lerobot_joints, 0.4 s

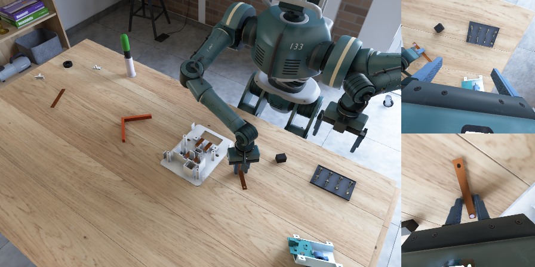R joints 81 2 -103 79 -96 75 37, 429 60 12, -1 0 -100, 67 -74 0, 28. L joints -11 118 25 125 119 -84 42, 329 311 266, 0 0 -100, 0 100 0, 110. Torso joints 335. Base. Camera 1104 341 1027, -55 -38 -75, -57 82 0
{"right_j1.pos": 81.4, "right_j2.pos": 2.1, "right_j3.pos": -103.2, "right_j4.pos": 79.2, "right_j5.pos": -96.1, "right_j6.pos": 75.2, "right_j7.pos": 36.7, "right_grip.pos": 26, "left_j1.pos": -10.7, "left_j2.pos": 118.0, "left_j3.pos": 24.7, "left_j4.pos": 125.2, "left_j5.pos": 119.4, "left_j6.pos": -83.8, "left_j7.pos": 42.4, "left_grip.pos": 100, "t1.pos": 334.7, "forward.pos": 0.0, "left.pos": 0.0, "turn_left.pos": 0.0}

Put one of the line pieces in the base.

{"right_j1.pos": 81.3, "right_j2.pos": 2.0, "right_j3.pos": -103.3, "right_j4.pos": 79.2, "right_j5.pos": -96.1, "right_j6.pos": 75.1, "right_j7.pos": 36.7, "right_grip.pos": 0, "left_j1.pos": -10.7, "left_j2.pos": 118.0, "left_j3.pos": 24.7, "left_j4.pos": 125.2, "left_j5.pos": 119.4, "left_j6.pos": -83.8, "left_j7.pos": 42.4, "left_grip.pos": 100, "t1.pos": 334.5, "forward.pos": 0.0, "left.pos": 0.0, "turn_left.pos": 0.0}
